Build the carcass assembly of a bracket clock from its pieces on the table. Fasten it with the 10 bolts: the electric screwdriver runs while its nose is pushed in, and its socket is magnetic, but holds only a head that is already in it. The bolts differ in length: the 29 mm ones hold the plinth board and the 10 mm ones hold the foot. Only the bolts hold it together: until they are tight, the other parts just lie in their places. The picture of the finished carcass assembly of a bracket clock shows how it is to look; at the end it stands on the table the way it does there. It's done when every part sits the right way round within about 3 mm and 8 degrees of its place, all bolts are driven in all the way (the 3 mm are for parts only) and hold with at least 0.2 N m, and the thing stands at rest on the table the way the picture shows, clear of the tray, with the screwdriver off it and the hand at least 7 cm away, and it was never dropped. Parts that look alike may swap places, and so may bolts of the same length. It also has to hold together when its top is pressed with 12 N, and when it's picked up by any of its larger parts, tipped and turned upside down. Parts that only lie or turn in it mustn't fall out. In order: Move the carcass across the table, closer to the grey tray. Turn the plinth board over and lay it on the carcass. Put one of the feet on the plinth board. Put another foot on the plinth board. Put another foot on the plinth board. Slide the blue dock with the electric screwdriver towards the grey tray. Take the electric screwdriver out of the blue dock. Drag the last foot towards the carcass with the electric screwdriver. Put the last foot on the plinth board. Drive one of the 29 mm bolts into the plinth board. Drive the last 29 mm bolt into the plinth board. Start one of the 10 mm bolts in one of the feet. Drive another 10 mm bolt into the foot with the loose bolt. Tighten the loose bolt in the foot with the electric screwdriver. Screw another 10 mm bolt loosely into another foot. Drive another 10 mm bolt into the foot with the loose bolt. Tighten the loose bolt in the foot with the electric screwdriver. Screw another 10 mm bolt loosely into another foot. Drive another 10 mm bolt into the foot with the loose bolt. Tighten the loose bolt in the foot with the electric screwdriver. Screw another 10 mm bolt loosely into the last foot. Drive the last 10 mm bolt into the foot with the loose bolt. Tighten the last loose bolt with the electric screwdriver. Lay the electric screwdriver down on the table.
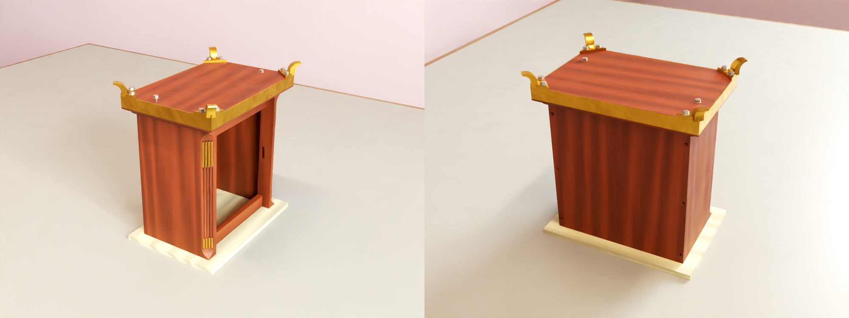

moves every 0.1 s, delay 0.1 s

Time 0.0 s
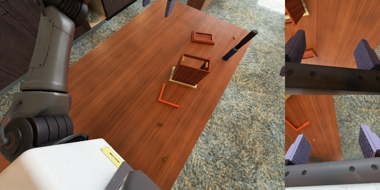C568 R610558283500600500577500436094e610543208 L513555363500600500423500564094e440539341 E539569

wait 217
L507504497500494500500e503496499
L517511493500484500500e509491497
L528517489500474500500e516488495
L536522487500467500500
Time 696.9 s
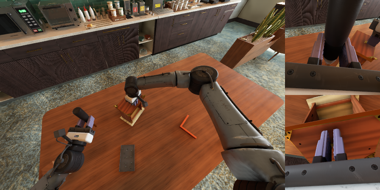C554 R484639336500600501442501418009e563574325 L430612299506501600600501494030e379616188 E473554

R498488508500524500500
R498495510500532500500e496496500
R498498511500537500500
R497499511500538500500
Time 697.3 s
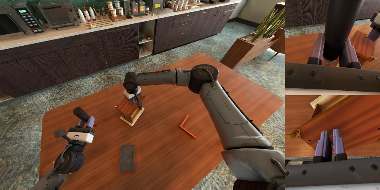C554 R484635340500600501416501446009e563573325 L430613299506501600600501494030e379617188 E473554

R498500511500539500500
R497498511500539500500e495498500
R497499511500539500500
R497499512500539500500
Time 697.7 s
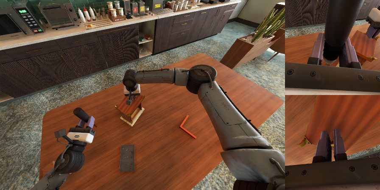C554 R483634344501600500400501500009e561572325 L430612299506501600600501494030e379616188 E473554

R498499511500539500500
R498499511500539500500e495498500
R497499511501538500500
R497498512501539500500
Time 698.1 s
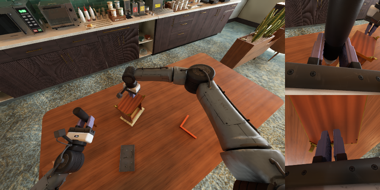C554 R482634349501600500416501554009e559572325 L430612299506501600600501494030e379616188 E473554

R497498512500539500500
R497499512500539500500e493499499
R497499511500539500500
R497499511500538500500
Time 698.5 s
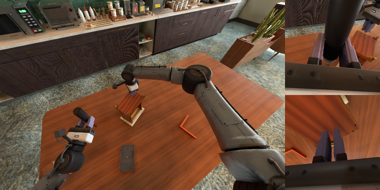C554 R481634353501600500459500591009e556573325 L430613299506501600600501494030e379617188 E473554

R498500511500539500500
R498498511500539500500e493498500
R497499511500539500500
R497498512500539500500
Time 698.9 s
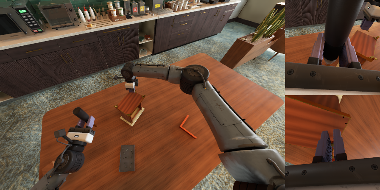C554 R480632358500600499515501599009e553571325 L430611299505501600600501494030e379615188 E473554

R497498512500539500500
R497500511500539500500
R497500510501538500500e491498499
R498499512501539500500
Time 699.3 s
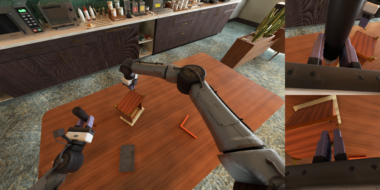C554 R478631363500600499566501575009e549572324 L430611299505501600600501495030e378615188 E473554

R498498514500538500500
R497500514500535500500
R496503515500528500500
R496509514500518500500
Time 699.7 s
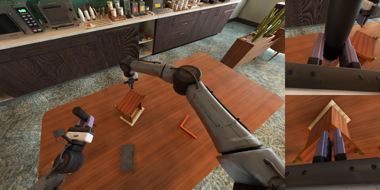C554 R477631368500600500595500531009e545572323 L430611299505501600600501495030e378616188 E473554

R498515508500509500500
R499515502
R501508500
hold
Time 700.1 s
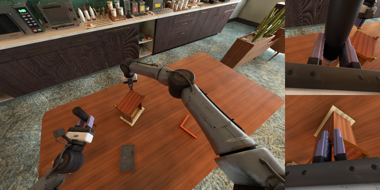C554 R477637371500600499598500519009e540576322 L430611299506501600600501494030e378615188 E473554

R500499501
hold
hold
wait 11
R499503498502500500500e502497501
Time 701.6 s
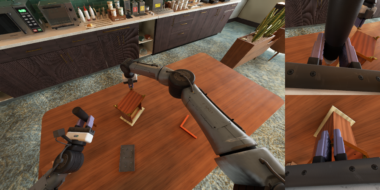C554 R477637371500600500598500519009e540576322 L430611299506501600600501494030e378615188 E473554

R499505497503500501500
R499505498
R500504499
R499504499
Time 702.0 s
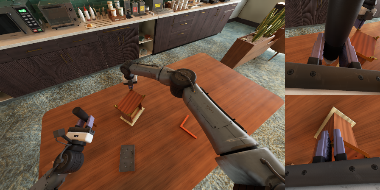C554 R476639370499600502598500519009e542576323 L430611299506501600600501494030e378616188 E473554

R499503500
R500502500
R500502500
hold
hold
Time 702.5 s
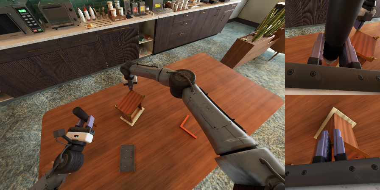C554 R476639370499600502598501519009e541576322 L430611299506501600600501494030e379616188 E473554

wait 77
R500500500
R500500500501500500508
hold
hold
hold
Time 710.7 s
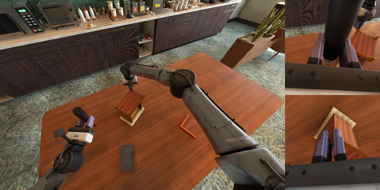C554 R476639370499600503598500519009e542576322 L430611299506501600600501494030e378616188 E473554

hold
hold
L504504504500501500500
L511511510500504500500
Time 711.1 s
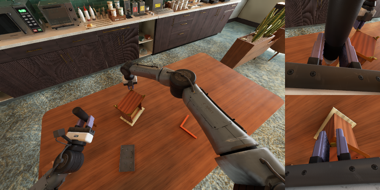C554 R476639370499600503598500519017e542576322 L430611300506501600600501494030e378616188 E473554

L518519517500507500500
L522523521500508500500
R500493500 L521522519500507500500
R500482500 L516517515500506500500
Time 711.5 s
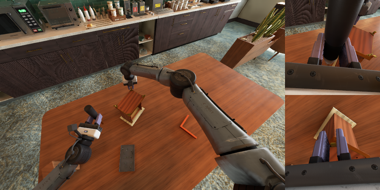C554 R476639370499600503598500519017e542576322 L438619307515501599599501485030e383621194 E473554

R497474495500494500540 L509510509500504500500
R492474486500483499540 L503503504
R487476477500472499540e502484501
R484479471499466499540 L500499500e501500500
